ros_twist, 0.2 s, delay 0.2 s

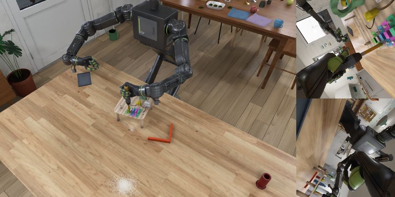R 474 -163 902, 16 98 -12, -99 16 -1, 0, tips 17 39 106, 19 51 108, 6 43 70, -10 41 62, -22 40 56. L 663 227 1002, 83 -47 -31, 51 86 7, 0, tips 65 -96 79, 21 -30 71, 5 -28 60, -11 -27 54, -27 -33 61. Base. Camera 1253 895 1890, -55 -43 -71, -60 80 -2

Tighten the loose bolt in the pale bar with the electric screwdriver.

right_twist: {linear: {x: 0.000, y: 0.000, z: 0.000}, angular: {x: 0.00, y: 0.00, z: 0.00}}
right_gripper: {position: 0.000}
right_thumb: {thumb_x: 0.000, thumb_y: 0.000, thumb_z: 0.000}
right_index: {index_x: 0.000, index_y: 0.000, index_z: 0.000}
right_middle: {middle_x: 0.000, middle_y: 0.000, middle_z: 0.000}
right_ring: {ring_x: 0.000, ring_y: 0.000, ring_z: 0.000}
right_little: {little_x: 0.000, little_y: 0.000, little_z: 0.000}
left_twist: {linear: {x: 0.002, y: 0.001, z: -0.007}, angular: {x: 0.00, y: 0.00, z: 0.00}}
left_gripper: {position: 0.000}
left_thumb: {thumb_x: 0.000, thumb_y: 0.000, thumb_z: 0.000}
left_index: {index_x: 0.000, index_y: 0.000, index_z: 0.000}
left_middle: {middle_x: 0.000, middle_y: 0.000, middle_z: 0.000}
left_ring: {ring_x: 0.000, ring_y: 0.000, ring_z: 0.000}
left_little: {little_x: 0.000, little_y: 0.000, little_z: 0.000}
cmd_vel: {linear: {x: 0.000, y: 0.000}, angular: {z: 0.00}}
